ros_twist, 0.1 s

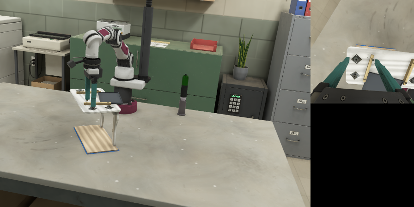R 540 10 220, -1 -1 -100, -81 -58 1, 80. Camera 1778 473 669, -94 -15 -32, -19 98 9

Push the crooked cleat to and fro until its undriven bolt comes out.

twist: {linear: {x: 0.002, y: -0.002, z: -0.039}, angular: {x: 0.00, y: 0.00, z: 0.00}}
gripper: {position: 0.080}
